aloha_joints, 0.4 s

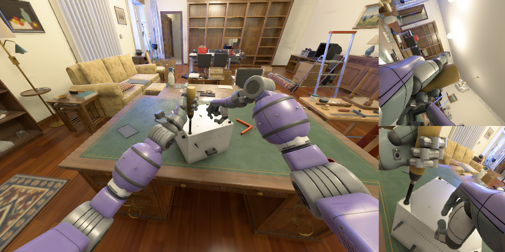R joints 87 15 -29 72 57 -79 -10, 652 -42 248, -1 20 -98, 74 66 13, 2, tips 17 34 106, 18 60 108, 7 43 74, -10 40 66. L joints 59 17 -29 97 18 -7 114, 639 7 370, 31 -88 37, -94 -35 -5, 0, tips 66 -95 79, 21 -32 77, 5 -27 62, -11 -27 54. Torso joints 419. Base. Head 6 36. Camera 178 10 556, 81 9 -58, 11 -99 0
[1.027, 0.299, -0.503, 1.684, 0.315, -0.118, 1.988, 0.00, 0.066, -0.095, 0.079, 0.021, -0.032, 0.077, 0.005, -0.027, 0.062, -0.011, -0.027, 0.054, 1.525, 0.253, -0.508, 1.262, 0.990, -1.387, -0.174, 0.02, 0.017, 0.034, 0.106, 0.018, 0.060, 0.108, 0.007, 0.043, 0.074, -0.010, 0.040, 0.066, 0.419, 0.000, 0.000, 0.000, 0.112, 0.624]

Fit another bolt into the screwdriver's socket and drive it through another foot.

[1.022, 0.294, -0.502, 1.675, 0.314, -0.107, 1.987, 0.00, 0.064, -0.095, 0.080, 0.021, -0.032, 0.073, 0.005, -0.029, 0.061, -0.011, -0.029, 0.051, 1.526, 0.253, -0.508, 1.259, 0.990, -1.386, -0.175, 0.02, 0.017, 0.034, 0.106, 0.018, 0.060, 0.108, 0.006, 0.043, 0.074, -0.010, 0.040, 0.066, 0.419, 0.000, 0.000, 0.000, 0.112, 0.624]
